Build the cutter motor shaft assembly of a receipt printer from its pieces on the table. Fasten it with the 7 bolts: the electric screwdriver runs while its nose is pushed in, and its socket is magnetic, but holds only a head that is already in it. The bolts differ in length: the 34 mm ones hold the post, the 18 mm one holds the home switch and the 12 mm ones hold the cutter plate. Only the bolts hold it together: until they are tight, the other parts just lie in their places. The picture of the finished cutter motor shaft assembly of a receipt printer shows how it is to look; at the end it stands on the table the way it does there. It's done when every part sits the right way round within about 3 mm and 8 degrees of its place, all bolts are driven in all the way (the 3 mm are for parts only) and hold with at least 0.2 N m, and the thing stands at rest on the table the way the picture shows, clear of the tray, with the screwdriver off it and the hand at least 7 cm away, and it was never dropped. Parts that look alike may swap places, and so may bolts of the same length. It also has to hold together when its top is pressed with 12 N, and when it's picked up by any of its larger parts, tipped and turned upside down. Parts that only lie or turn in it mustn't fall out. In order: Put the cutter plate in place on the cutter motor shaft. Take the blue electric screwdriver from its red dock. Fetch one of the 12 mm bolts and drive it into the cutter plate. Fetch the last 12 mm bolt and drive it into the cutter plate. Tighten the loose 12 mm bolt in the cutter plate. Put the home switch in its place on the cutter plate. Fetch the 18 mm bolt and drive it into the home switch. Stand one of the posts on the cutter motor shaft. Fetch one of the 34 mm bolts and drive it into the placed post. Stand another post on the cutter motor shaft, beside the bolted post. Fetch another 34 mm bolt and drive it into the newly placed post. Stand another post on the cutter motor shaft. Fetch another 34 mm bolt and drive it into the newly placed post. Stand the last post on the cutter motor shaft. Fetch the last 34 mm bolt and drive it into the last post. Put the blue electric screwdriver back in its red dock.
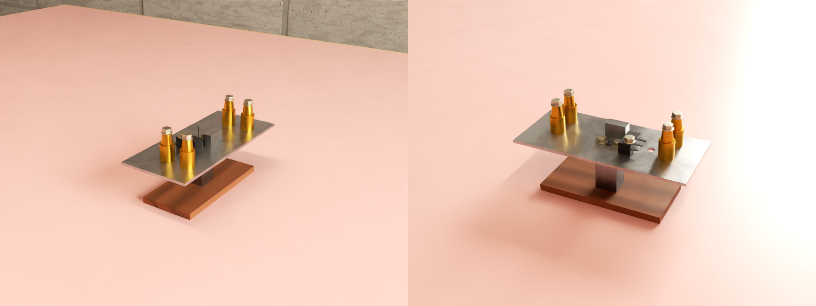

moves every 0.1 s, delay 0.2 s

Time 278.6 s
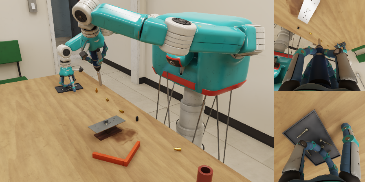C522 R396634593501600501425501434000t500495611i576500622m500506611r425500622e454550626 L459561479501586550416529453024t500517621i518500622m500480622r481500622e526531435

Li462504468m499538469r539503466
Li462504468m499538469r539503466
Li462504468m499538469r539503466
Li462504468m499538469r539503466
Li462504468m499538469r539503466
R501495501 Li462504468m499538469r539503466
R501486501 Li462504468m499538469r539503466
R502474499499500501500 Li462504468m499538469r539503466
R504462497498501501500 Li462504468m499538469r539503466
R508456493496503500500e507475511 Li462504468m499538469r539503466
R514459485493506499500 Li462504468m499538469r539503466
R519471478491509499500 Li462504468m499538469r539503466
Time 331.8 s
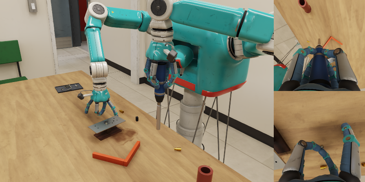C522 R457631504499600500532500595000t500495611i576500622m500506611r425500622e450528554 L513563421501600503444503417024t500517622i518500622m500480622r481500622e580523395

R489456524498506500500 L466496538509508501500i463505469m498537469r539505466
R490464522497514499500e501474534 L464497539509507501500i463505469m498537469r539505466
R494476516495523499500 L465497539509507501500i463505469m498537469r539505466
R498488510494529498500 L467497537510507502500i463505469m498537469r539505466
R500495506494531498500 L466497538510507502500i463505468m498537469r539505465
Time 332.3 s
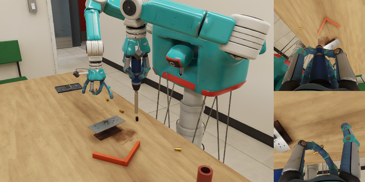C522 R452611515499600496546504589000t500495611i576500622m500506611r425500622e449513572 L494562441501598519434515427023t500517622i518500622m500480622r481500622e561526401

R500498504494531497500e502494509 L464497539509507503500i463505468m498537469r539505465
R500498503493530496500e500499512 L464497539509507503500i463505469m498537470r539505466
R501499504493530495500e497505517 L465497538510507503500i463505469m498537469r539505466
R500499504493530495500 L465496538510507503500i463505469m498537470r539505466
R500499504493530494500 L469496535508506503500i463505469m498537470r539505466
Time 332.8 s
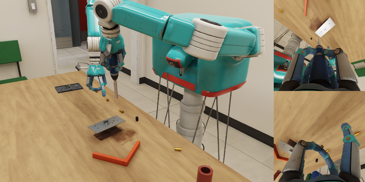C522 R452609517499599484587509548000t500495611i576500622m500506611r425500622e450509580 L475562462502593537424525440023t500517622i518500622m500480622r481500622e541529415

R501499504493530493500e497508519 L474496530507505503500i463505469m498537470r539505466
R502498504493530492500 L481497523506504503500i463505469m498537470r539505466
R501498504493530492500 L487498516504502502500i463505469m498537470r539505466
R501498503493530491500 L493497508502501502500i463505468m498537469r539505465
R501499504493529490500 L498497503i463505469m498537470r539505466
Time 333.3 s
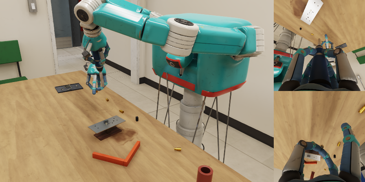C522 R451609518499596471600499493000t500495611i576500622m500506611r425500622e448512589 L460561478502587549417529452023t500517622i518500622m500480622r481500622e528531432

R500499504492529489500 Li463505469m498537470r539505466
R501499504492529488500 Li463505469m498537470r539505466
R501499504493528488500 Li463505469m498537470r539505466
R501499504493528487500 Li463505469m498537470r539505466
R501499504493527486500 Li463505469m498537470r539505466
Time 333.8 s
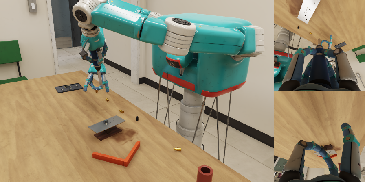C522 R451609520498591459579476443000t500495611i576500622m500506611r425500622e448516599 L459561479501587550416528453023t500517621i518500622m500480622r481500622e526531435

R500499503493527486500 Li463505469m498537470r539505466
R500499503493527485500 Li463505469m498537470r539505466
R501498504492526484500 Li463505469m498537470r539505466
R501498505492526483500 Li463505469m498537470r539505466
R501499504492525483500 Li463505469m498537470r539505466
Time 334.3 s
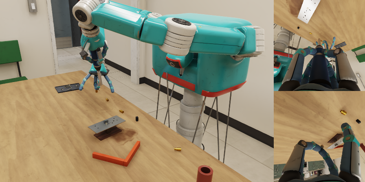C522 R451609521498586448532451419000t500495611i576500622m500506611r425500622e449522608 L459561479501587550416528453023t500517621i518500622m500480622r481500622e526531435

R501499504492525482500 Li463505469m498537470r539505466
R501499504493524481500 Li463506469m498537470r539505466
R500499504493524481500 Li463506469m498537470r539505466
R501499503492523481500 Li463506469m498537470r539505466
R501499504492523480500 Li463506469m498537470r539505466
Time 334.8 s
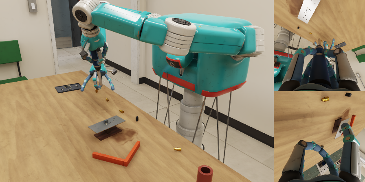C522 R451609523499578437475439425000t500495611i576500622m500506611r425500622e451529618 L459561479501587550416528453023t500517621i518500622m500480622r481500622e526531435

R501499504492522479500 Li463506469m498537470r539505466
R501499503492521478500 Li463506469m498537470r539505466
R501499503492521477500 Li463506469m498537470r539505466
R501498504493521477500 Li463506469m498537470r539505466
R501498504493520477500 Li463506469m498537470r539505466
